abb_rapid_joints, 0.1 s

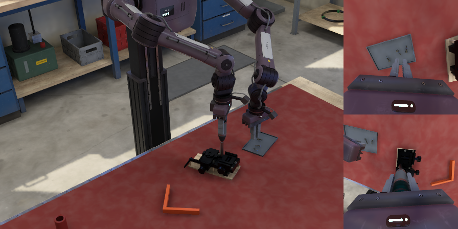R joints 91 13 -121 80 -60 6 -56, 500 -60 186, 1 0 -100, 57 -82 1, 34. L joints 55 22 -86 62 -65 -23 -59, 492 127 56, 0 0 -100, -4 -100 0, 9. Torso joints 875. Base. Camera 1619 -1061 1263, -68 47 -56, 59 80 -5
T_ROB_R: MoveAbsJ [91.3,12.5,-121.0,80.1,-59.8,5.6,-55.9], vmax, fine, tool0;
T_ROB_R: g_MoveTo 33.8;
T_ROB_L: MoveAbsJ [55.1,21.9,-85.5,61.5,-65.2,-23.2,-58.9], vmax, fine, tool0;
T_ROB_L: g_MoveTo 9.5;
Set_torso [874.7];
Set_base [0.0,0.0,0.0];

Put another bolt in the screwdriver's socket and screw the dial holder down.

T_ROB_R: MoveAbsJ [90.4,12.5,-121.4,79.7,-58.8,5.0,-56.2], vmax, fine, tool0;
T_ROB_R: g_MoveTo 0.0;
T_ROB_L: MoveAbsJ [55.1,21.8,-85.5,61.4,-65.3,-23.1,-59.0], vmax, fine, tool0;
T_ROB_L: g_MoveTo 9.8;
Set_base [0.0,-0.1,0.0];
